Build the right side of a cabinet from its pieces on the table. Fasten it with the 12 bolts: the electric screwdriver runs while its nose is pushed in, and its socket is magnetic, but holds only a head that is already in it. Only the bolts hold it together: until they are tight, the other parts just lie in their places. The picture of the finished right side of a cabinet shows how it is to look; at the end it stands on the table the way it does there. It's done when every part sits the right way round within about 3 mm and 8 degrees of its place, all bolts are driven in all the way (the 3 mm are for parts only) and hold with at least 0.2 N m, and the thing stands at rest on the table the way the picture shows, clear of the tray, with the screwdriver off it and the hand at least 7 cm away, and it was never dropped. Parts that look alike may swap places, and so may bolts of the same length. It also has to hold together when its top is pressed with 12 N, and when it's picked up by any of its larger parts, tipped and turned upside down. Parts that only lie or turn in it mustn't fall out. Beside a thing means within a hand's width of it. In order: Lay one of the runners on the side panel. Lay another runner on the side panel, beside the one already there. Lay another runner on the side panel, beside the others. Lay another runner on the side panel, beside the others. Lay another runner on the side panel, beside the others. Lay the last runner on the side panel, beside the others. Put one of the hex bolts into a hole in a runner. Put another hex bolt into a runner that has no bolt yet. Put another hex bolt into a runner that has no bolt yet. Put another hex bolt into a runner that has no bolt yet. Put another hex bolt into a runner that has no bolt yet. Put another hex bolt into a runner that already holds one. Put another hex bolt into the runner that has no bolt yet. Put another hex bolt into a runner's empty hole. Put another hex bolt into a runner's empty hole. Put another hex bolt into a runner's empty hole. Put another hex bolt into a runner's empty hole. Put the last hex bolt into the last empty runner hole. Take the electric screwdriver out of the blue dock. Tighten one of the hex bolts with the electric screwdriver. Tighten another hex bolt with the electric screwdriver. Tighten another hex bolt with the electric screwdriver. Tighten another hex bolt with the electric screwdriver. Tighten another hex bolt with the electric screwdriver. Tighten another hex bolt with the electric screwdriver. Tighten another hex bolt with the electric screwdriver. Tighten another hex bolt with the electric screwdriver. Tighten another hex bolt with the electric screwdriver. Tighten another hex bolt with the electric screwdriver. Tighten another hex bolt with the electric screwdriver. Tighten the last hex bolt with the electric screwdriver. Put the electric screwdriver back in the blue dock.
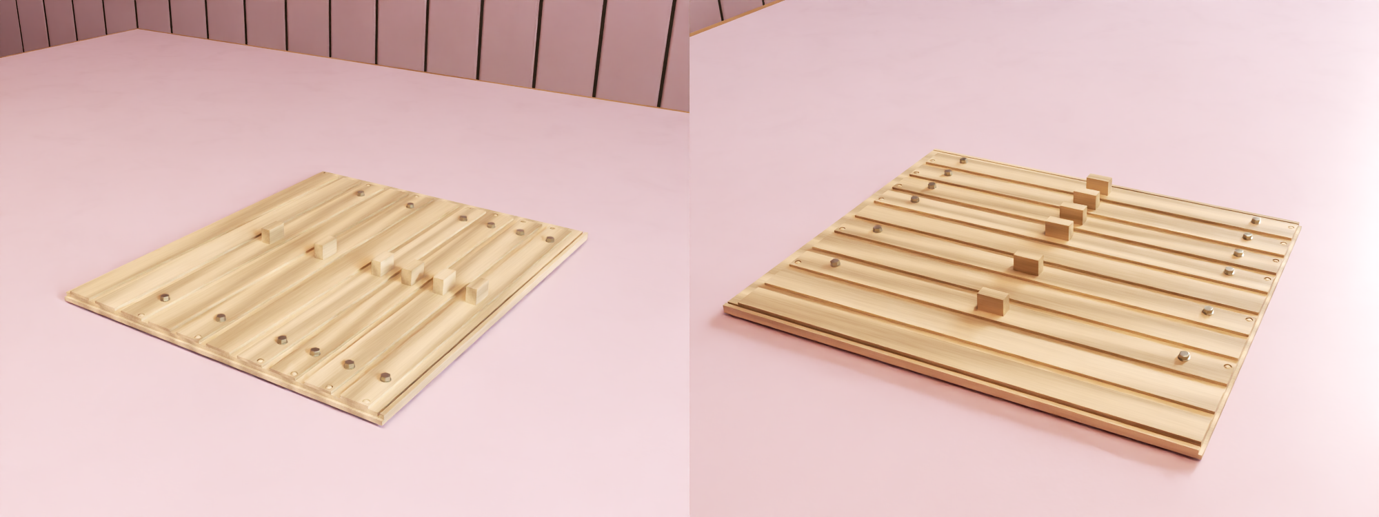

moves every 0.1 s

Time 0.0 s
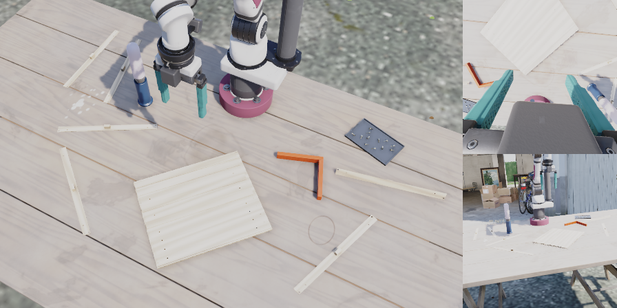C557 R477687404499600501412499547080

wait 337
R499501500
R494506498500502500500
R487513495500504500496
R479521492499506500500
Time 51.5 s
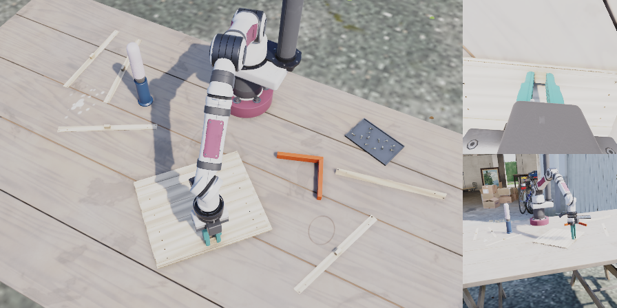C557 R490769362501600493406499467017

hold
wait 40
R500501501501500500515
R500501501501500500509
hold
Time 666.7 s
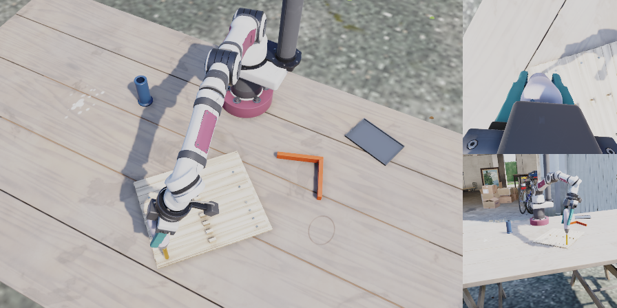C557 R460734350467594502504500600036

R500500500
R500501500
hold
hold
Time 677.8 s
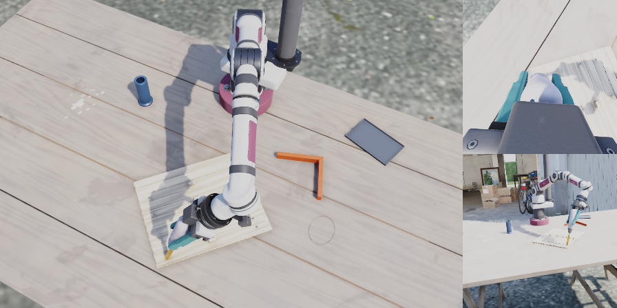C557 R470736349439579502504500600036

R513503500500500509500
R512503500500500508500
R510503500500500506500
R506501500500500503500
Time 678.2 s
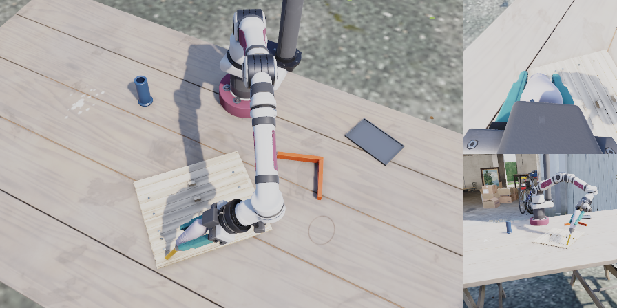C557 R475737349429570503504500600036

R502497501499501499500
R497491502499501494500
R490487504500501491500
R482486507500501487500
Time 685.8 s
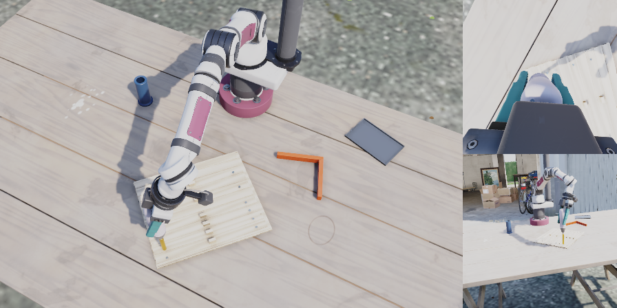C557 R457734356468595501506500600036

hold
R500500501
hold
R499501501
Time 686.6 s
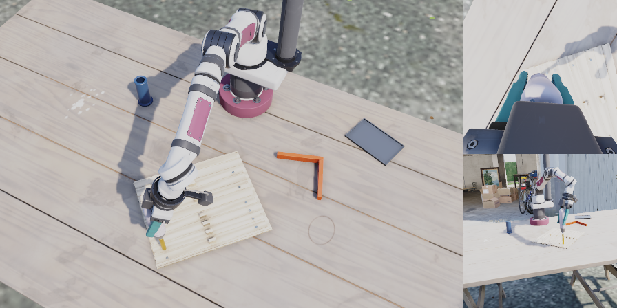C557 R457734356468595502506500600036

R500500500
hold
hold
hold
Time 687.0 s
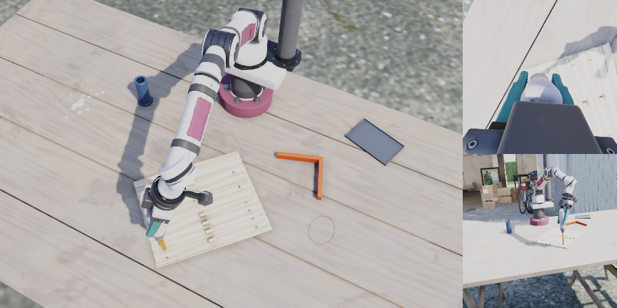C557 R457734356468595502506500600036

hold
hold
hold
hold
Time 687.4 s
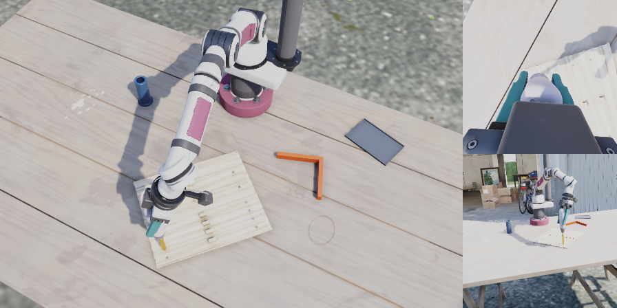C557 R457734356468595502506500600036

hold
hold
hold
hold
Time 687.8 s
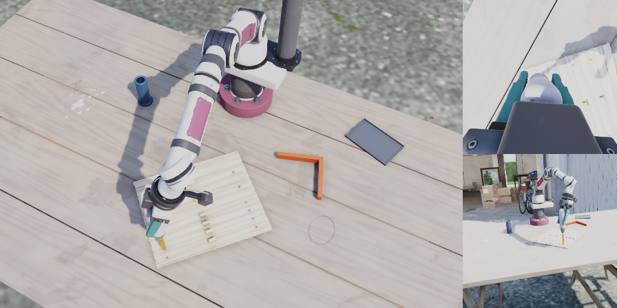C557 R457734356468595502506500600036

hold
hold
hold
hold
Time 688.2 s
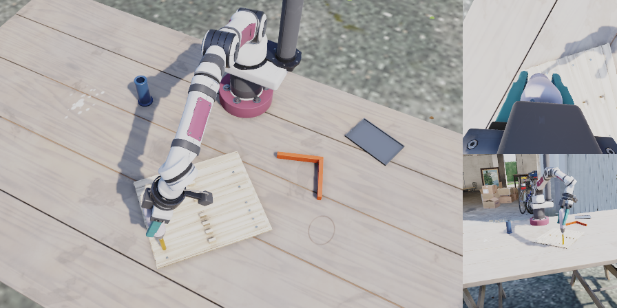C557 R457734356468595502506500600036

hold
hold
hold
hold
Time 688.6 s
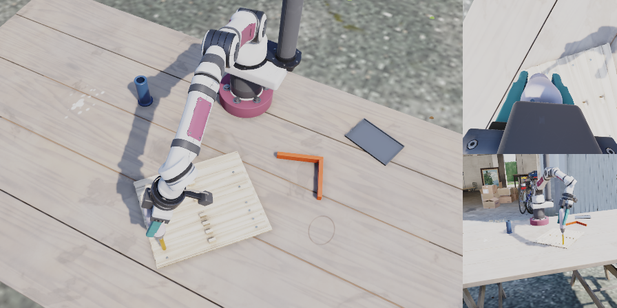C557 R457734356468595502506500600036

hold
hold
hold
hold
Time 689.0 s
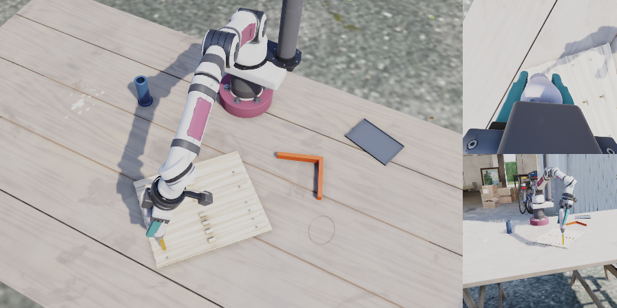C557 R457734356468595502506500600036

R500502500
R500503500
R500504500
R500504500
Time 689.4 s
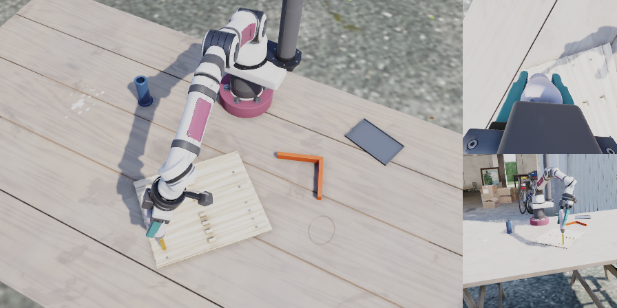C557 R457735356468595502506500600036

R500504500
hold
hold
hold
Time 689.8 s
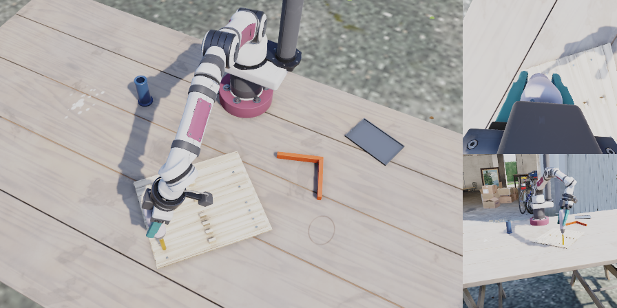C557 R457735356468595502506500600036

R500503500
R500504500
hold
hold
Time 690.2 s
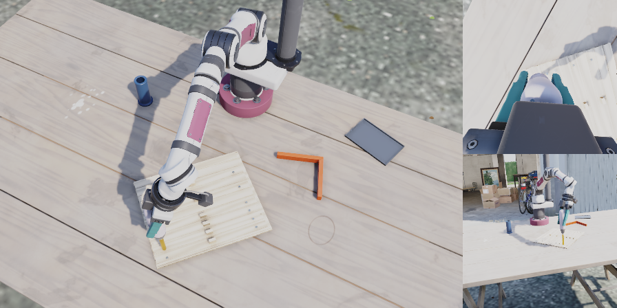C557 R457736356468595502506500600036

hold
hold
hold
hold
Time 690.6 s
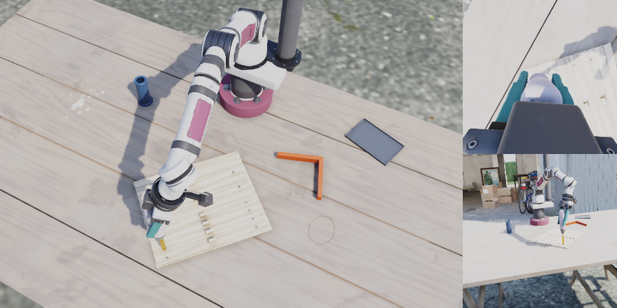C557 R457736356468595502506500600036

R500504500
hold
hold
hold
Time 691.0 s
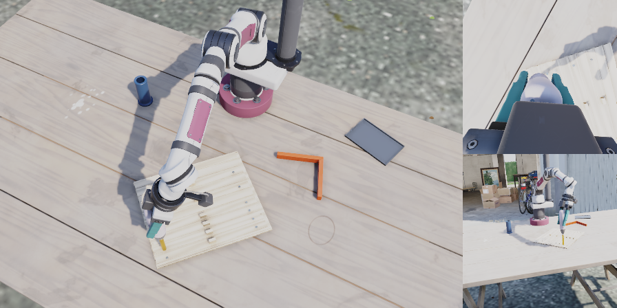C557 R457736356468595502506500600036

R500504500
hold
hold
hold
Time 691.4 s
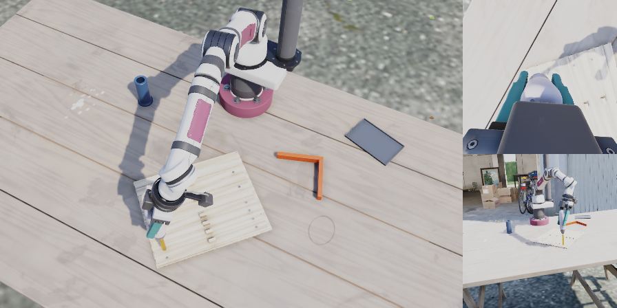C557 R457736356468595502506500600036

hold
hold
hold
hold
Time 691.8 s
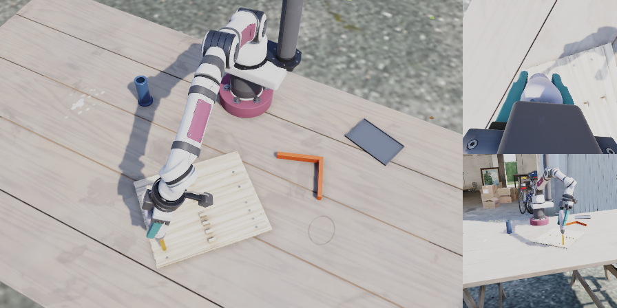C557 R457736356468595502506500600036

hold
hold
hold
hold
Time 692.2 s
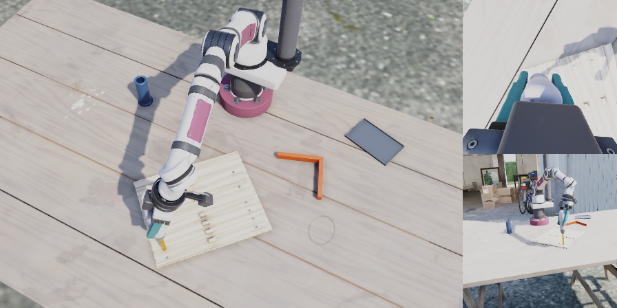C557 R457736356468595501505500600036

hold
hold
hold
hold
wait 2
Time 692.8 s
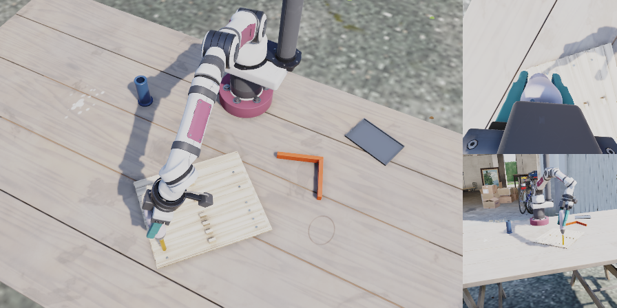C557 R457736356468595502506500600036

hold
hold
hold
hold
hold
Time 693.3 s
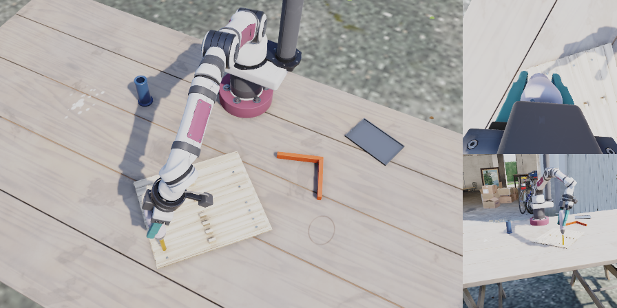C557 R457736356468595502506500600036

hold
hold
hold
hold
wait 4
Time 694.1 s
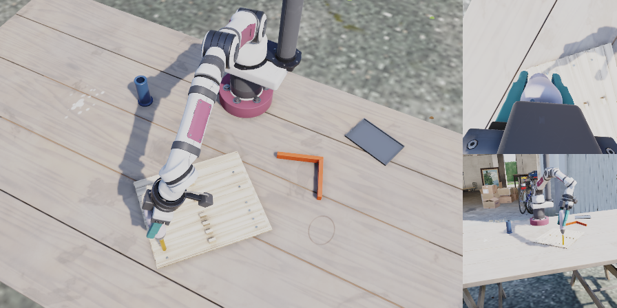C557 R457736356468595502506500600036

hold
hold
hold
hold
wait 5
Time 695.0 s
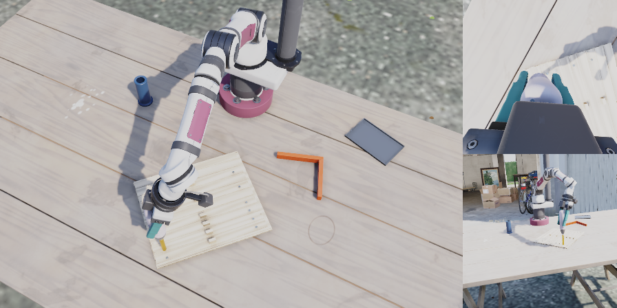C557 R457736356468595502506500600036

hold
hold
hold
hold
hold
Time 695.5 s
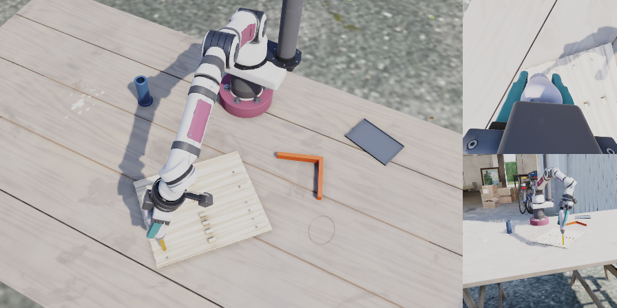C557 R457736356468595502506500600036

hold
hold
R504500500500500502500
R509497500500500506500
R513497499500500508500
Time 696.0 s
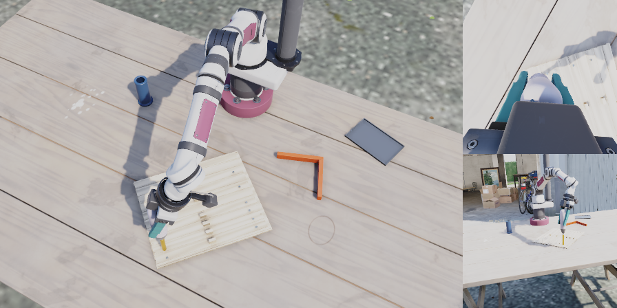C557 R458736356464593502506500600036

R514499499500500509500
R515500499500500509500
R515501499500500509500
R515502499500500509500
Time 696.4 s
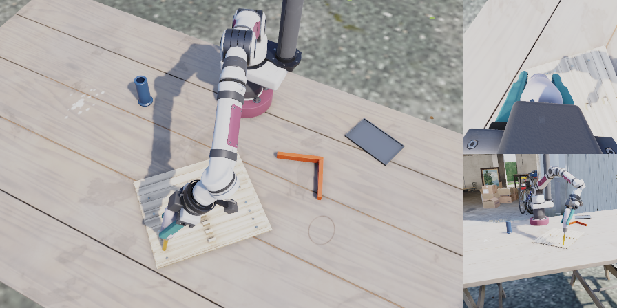C557 R465735356446584503506501600036

R514502499500500509500
R514503499500500509500
R513504499500500508500
R511504499500500507500
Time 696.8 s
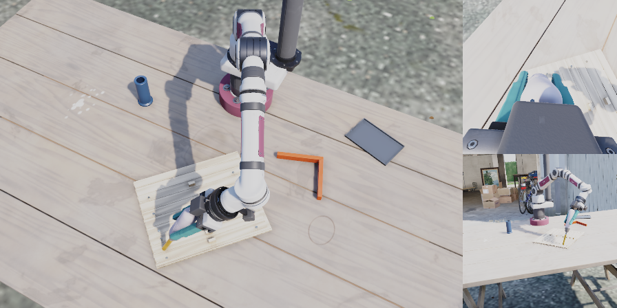C557 R471737355432574503506501600036

R508503499500500505500
R504500500500500502500
R501496500500500499500
R495490502500500494500
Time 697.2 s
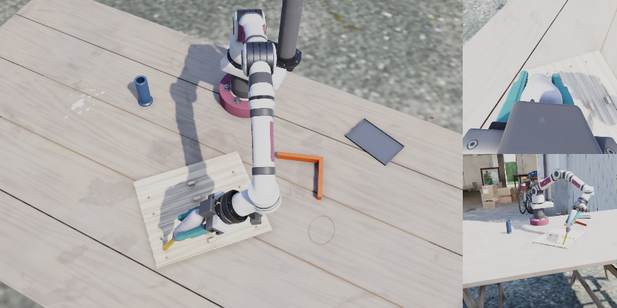C557 R473737355429570504506501600036

R489487504499500490500
R480485509499500485500
R471485513499500481500
R468488514499500479500
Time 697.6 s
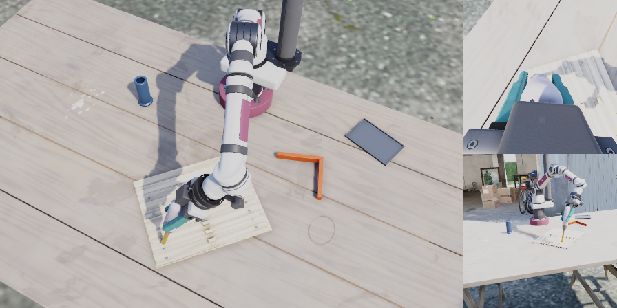C557 R464731359446584503506501600036

R470490513499500481500
R478494509499500486500
R487498505500500492500
R494500502500500497500
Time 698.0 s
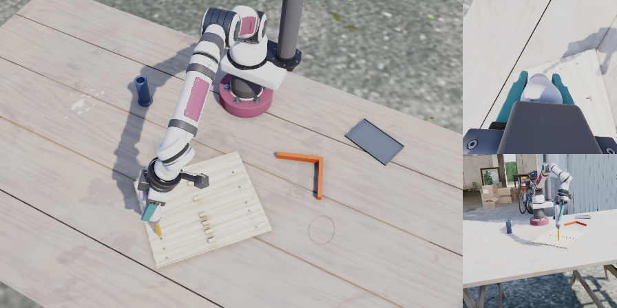C557 R454729363467594502506500600036

hold
hold
hold
hold
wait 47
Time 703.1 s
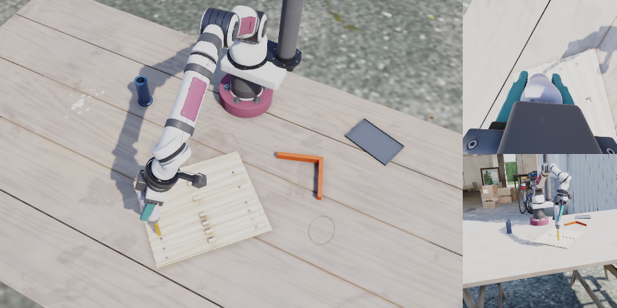C557 R454729364467594502506500600036

R500500501499505499500
R500501503498510499500
R499501505497511499500
R499502506496510499500
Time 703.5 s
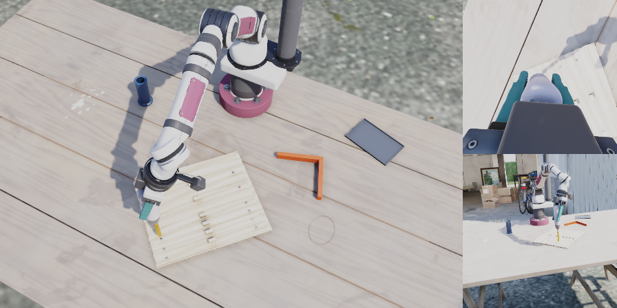C557 R453730365469595502517503598036

R499504507495509498500
R499504507494508497500
R499505508494507497500
R498506508493505497500
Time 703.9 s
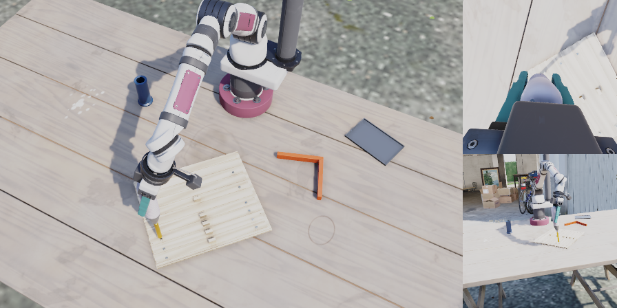C557 R453732368472596498530511595036

R498503505495503497500
hold
R500499501
hold
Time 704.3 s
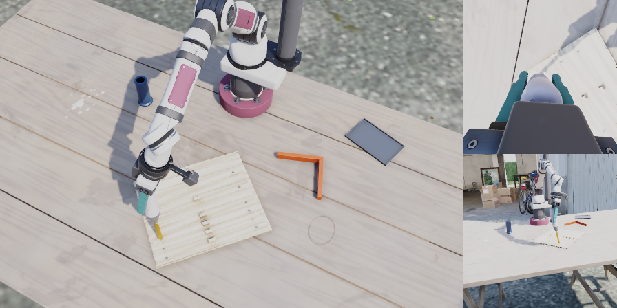C557 R452733369475597494533514593036

R501499500
hold
hold
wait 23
R500500500
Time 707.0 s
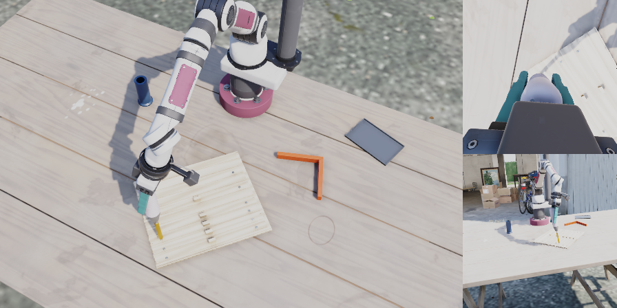C557 R452734369475597494532514594036

R500501500
R500501500
R500501499
hold
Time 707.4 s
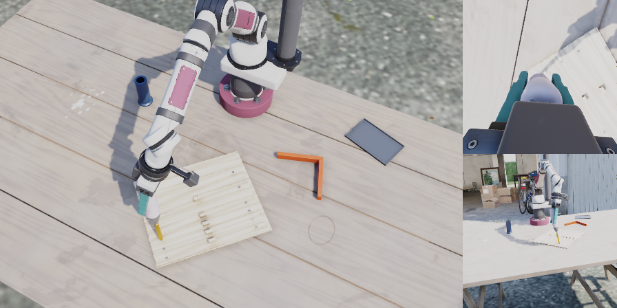C557 R452734369475597494532514594036

R501501500
hold
R500501500500500500500
R500502500500500500500
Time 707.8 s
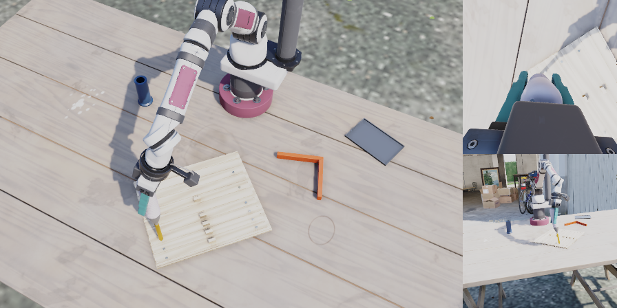C557 R453735369475597494532515593036

hold
R500502500
R500503500
hold
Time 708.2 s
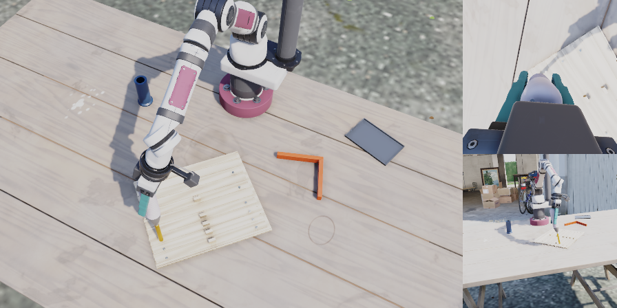C557 R453735369475596493533516593036

hold
hold
hold
hold
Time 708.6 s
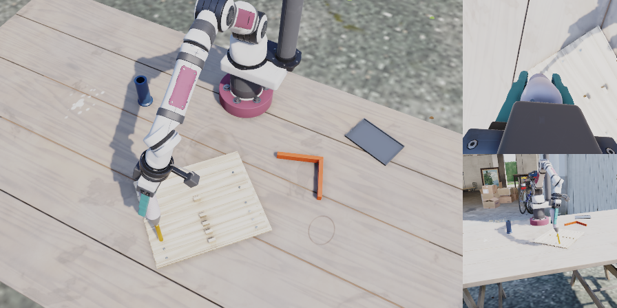C557 R453735369475596493533516593036

hold
hold
hold
hold
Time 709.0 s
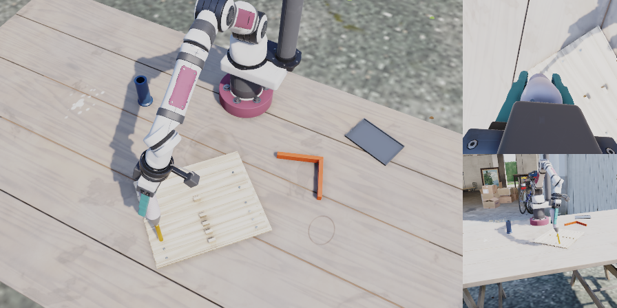C557 R453735369475596493533516593036

hold
hold
hold
hold
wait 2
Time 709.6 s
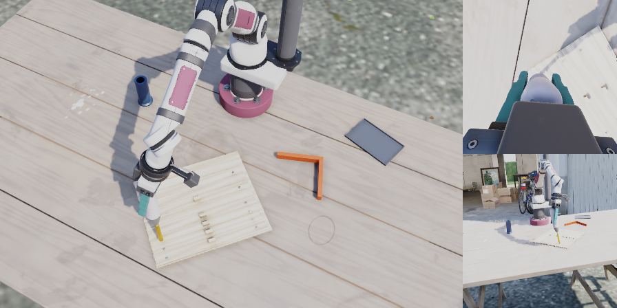C557 R453735369475596493533516593036

hold
hold
hold
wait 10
R501500499502498501500
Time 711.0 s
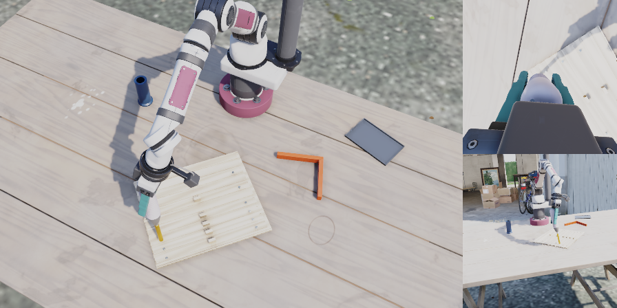C557 R453735369475596493533516593036

R502499496504494502500
R502499494506492503500
R502499493506491503500
R502499493506491503500
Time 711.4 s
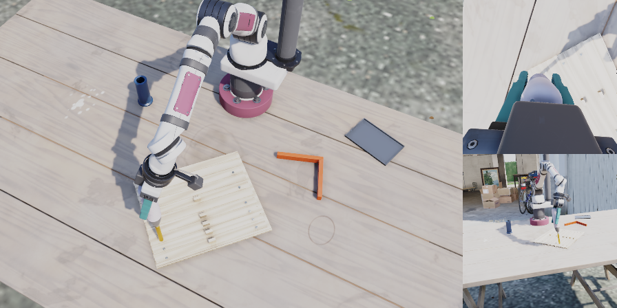C557 R453734366471596496522510597036

R502499493507491503500
R502500493507491502500
R503501493506491502500
R503501494504494501500
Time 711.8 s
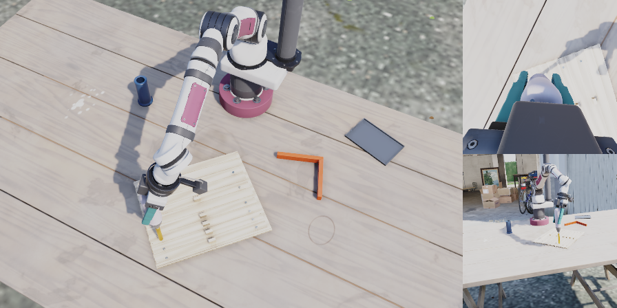C557 R454734363468595501510502599036

R501502497
hold
hold
hold
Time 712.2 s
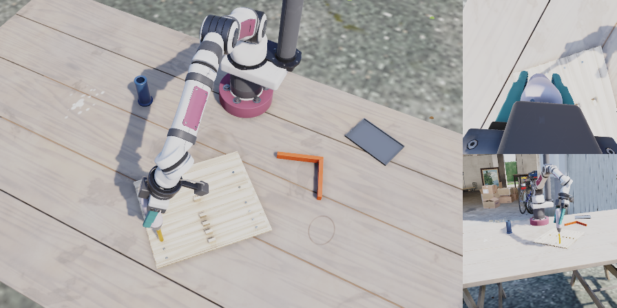C557 R455734362467595502507501600036

hold
hold
hold
hold
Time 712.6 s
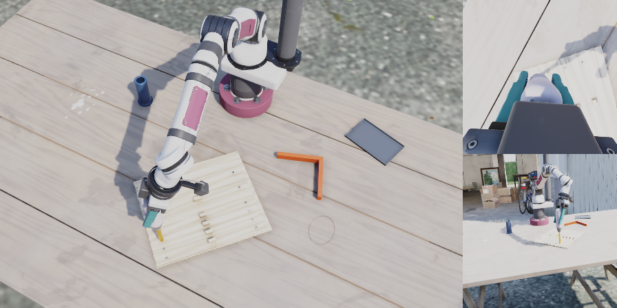C557 R455734362467595502507501600036

hold
hold
hold
hold
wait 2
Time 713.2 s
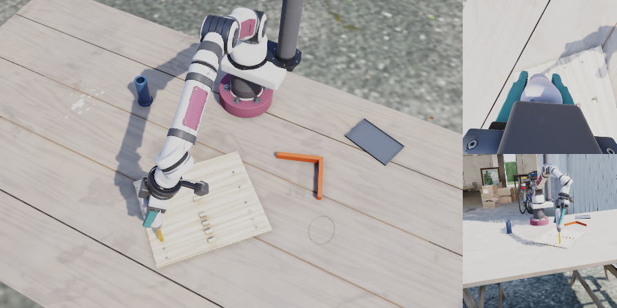C557 R455734362467595502507501600036

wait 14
R500500501
R500498502
R500497502
R500495501
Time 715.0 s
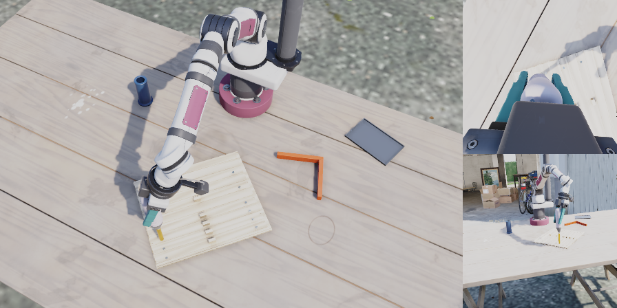C557 R455734362467595502507500600036

R499492502
R497489504
R498490504
R499492502
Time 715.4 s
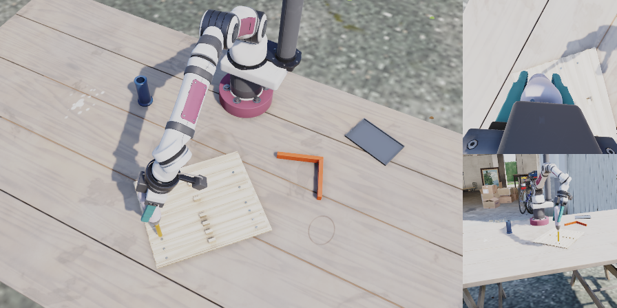C557 R454730364468595502507500600036

hold
hold
hold
hold
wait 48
